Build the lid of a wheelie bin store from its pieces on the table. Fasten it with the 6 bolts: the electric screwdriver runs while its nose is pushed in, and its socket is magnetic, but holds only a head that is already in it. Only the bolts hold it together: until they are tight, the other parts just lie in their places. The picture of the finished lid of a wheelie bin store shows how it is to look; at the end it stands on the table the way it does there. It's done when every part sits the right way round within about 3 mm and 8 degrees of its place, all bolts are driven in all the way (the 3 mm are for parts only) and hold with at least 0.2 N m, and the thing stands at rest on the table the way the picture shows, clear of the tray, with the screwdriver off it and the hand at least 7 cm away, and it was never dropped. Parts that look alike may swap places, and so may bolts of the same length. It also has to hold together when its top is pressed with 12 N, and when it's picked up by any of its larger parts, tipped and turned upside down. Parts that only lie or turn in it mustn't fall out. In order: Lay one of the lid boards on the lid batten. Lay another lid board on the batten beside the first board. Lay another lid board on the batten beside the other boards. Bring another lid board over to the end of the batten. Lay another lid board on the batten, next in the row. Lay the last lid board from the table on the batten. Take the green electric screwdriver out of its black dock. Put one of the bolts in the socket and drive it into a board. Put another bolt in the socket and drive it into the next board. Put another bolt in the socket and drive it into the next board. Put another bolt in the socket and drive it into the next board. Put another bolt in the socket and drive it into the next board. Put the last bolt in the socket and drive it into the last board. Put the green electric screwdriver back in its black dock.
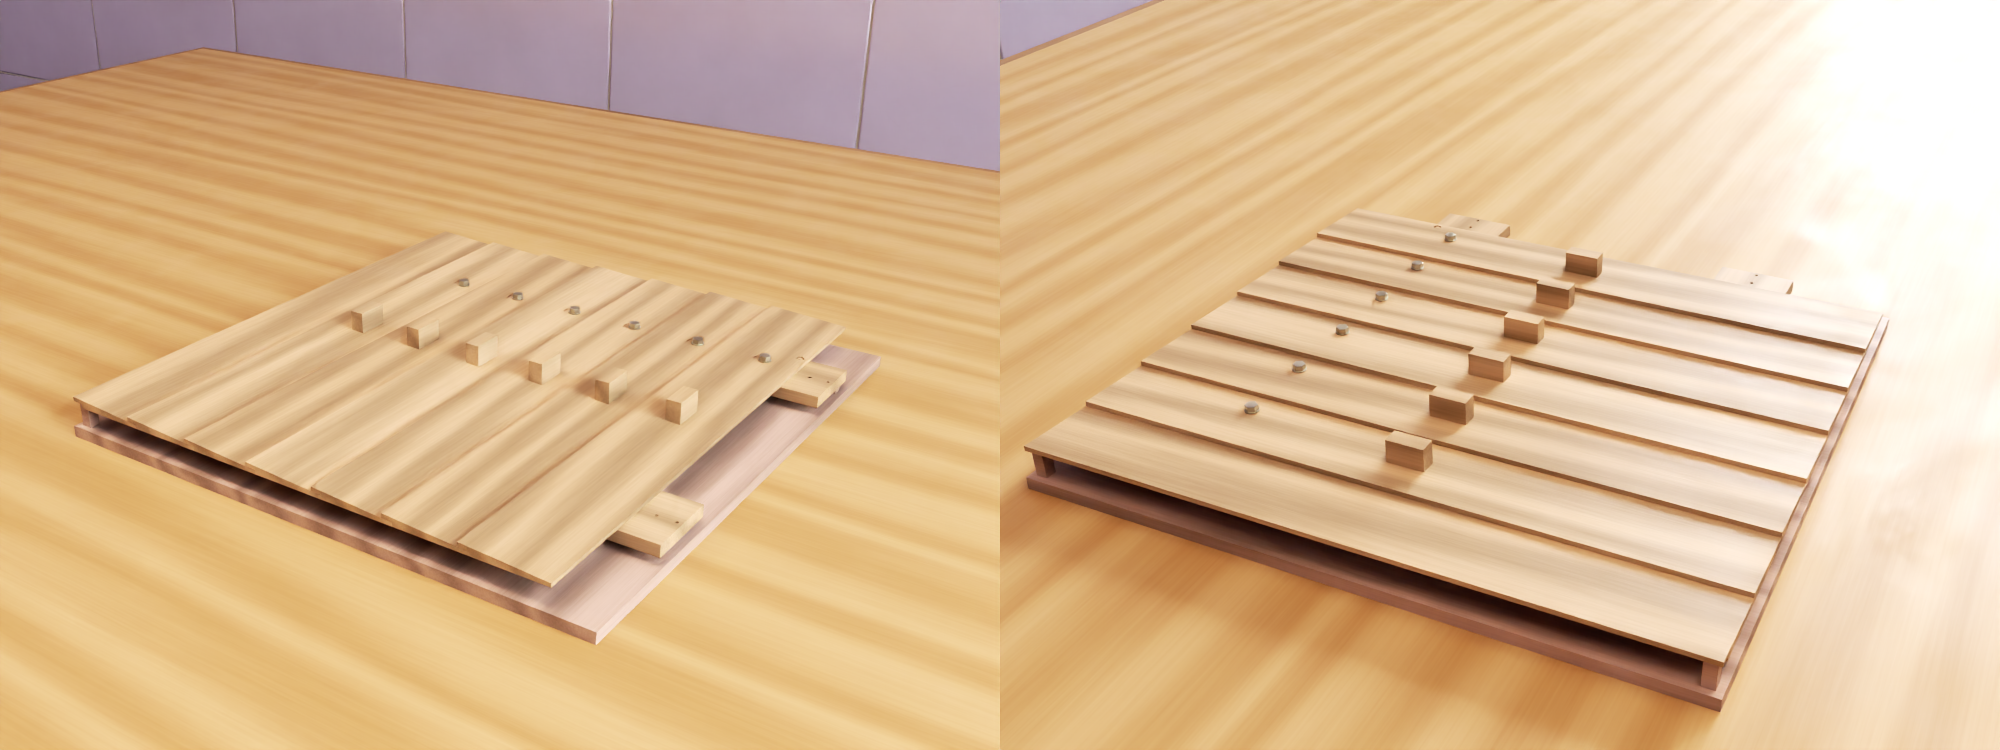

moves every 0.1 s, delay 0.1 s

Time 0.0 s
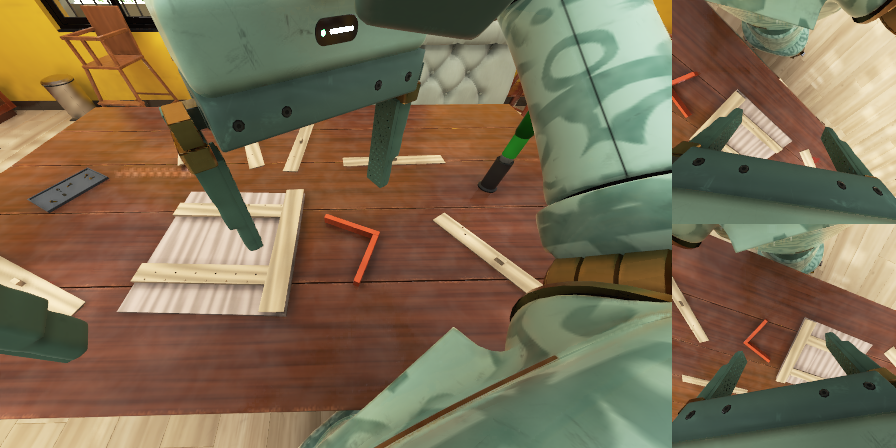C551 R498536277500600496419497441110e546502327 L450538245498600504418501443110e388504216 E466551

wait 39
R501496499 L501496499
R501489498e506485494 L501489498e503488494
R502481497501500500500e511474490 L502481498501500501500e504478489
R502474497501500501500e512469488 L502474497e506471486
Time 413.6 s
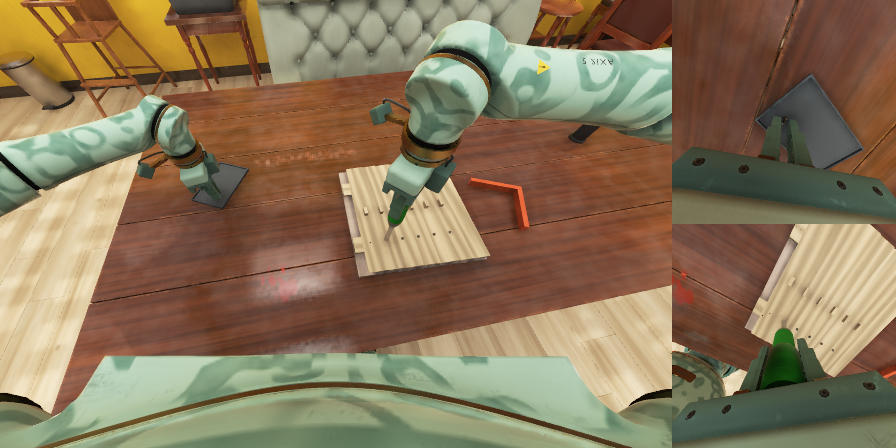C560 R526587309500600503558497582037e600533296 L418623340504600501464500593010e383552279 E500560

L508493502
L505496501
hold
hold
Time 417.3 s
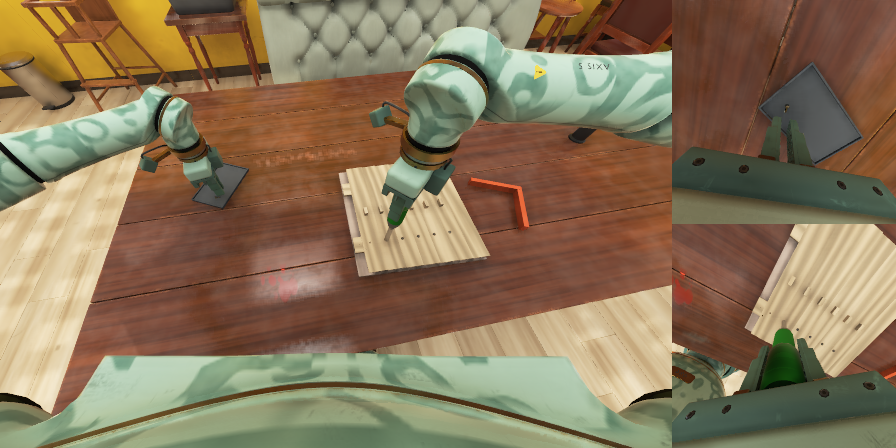C560 R526588309500600503558497582037e600534296 L420621341504600501464500593010e384551281 E500560

R501503500
R501503500
hold
hold
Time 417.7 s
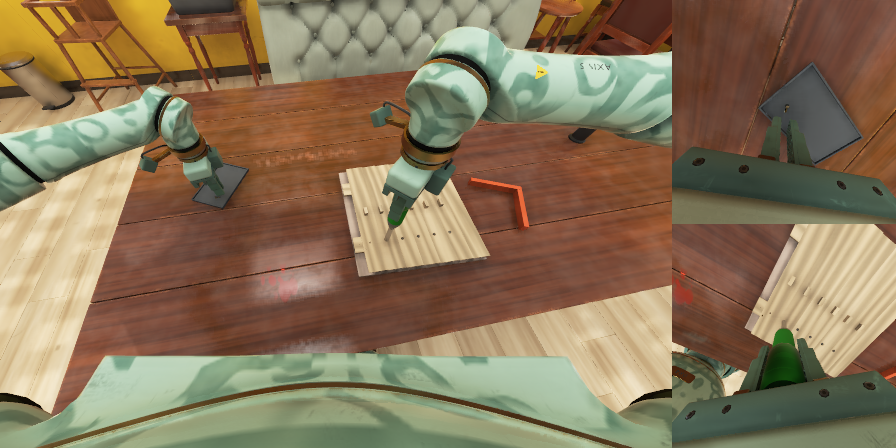C560 R526588309500600503558497582037e600534296 L420621341504600501464500593010e384551281 E500560

R501503501
hold
R500503500
hold
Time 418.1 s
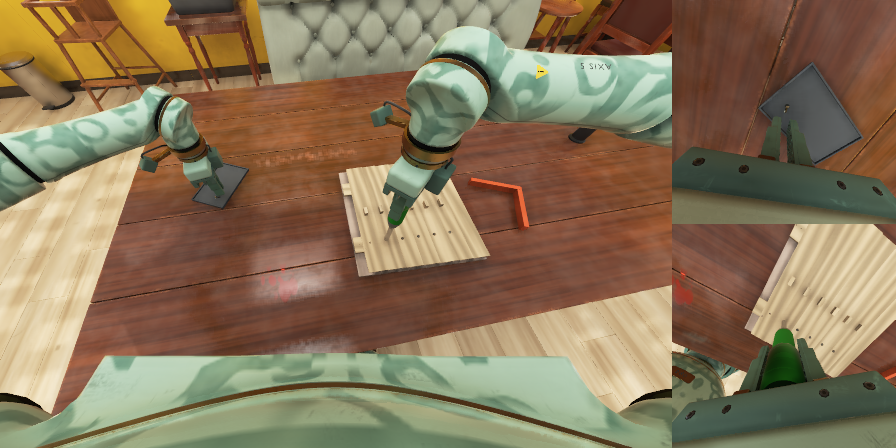C560 R526588309500600503558497582037e601534296 L420621341504600501464500593010e384551281 E500560

hold
hold
hold
hold
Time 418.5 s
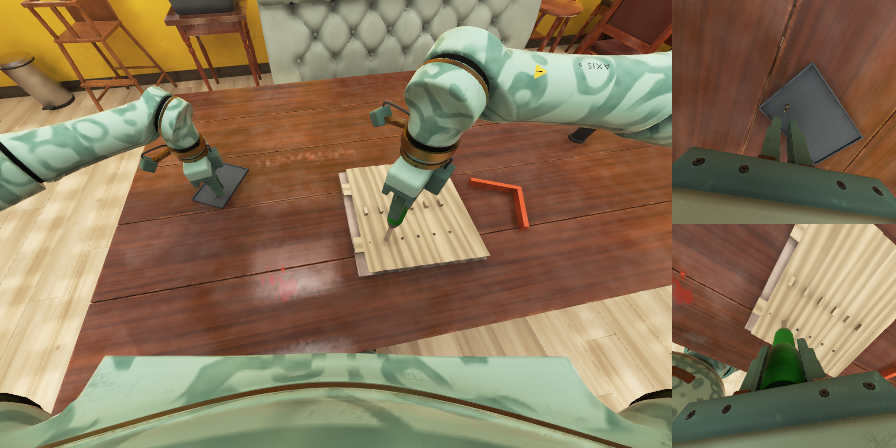C560 R526588309500600503558497582037e600534296 L420621341504600501464500593010e384551281 E500560

hold
hold
hold
hold
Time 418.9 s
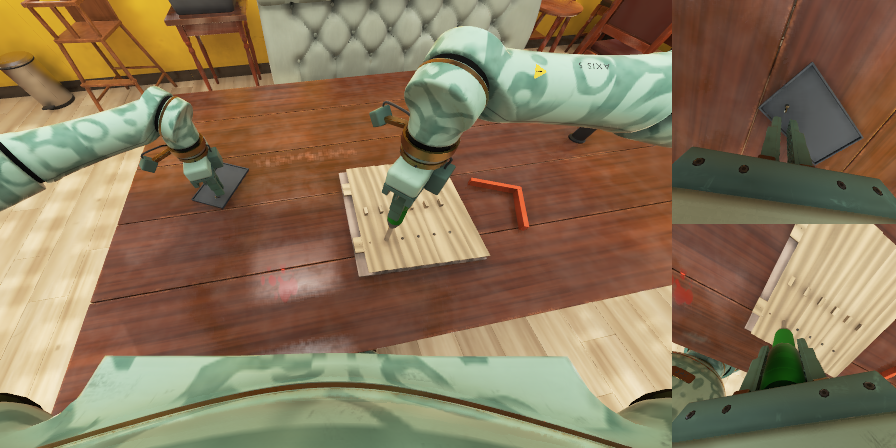C560 R526588309500600503558497582037e600534296 L420621341504600501464500593010e384551281 E500560

hold
hold
hold
hold
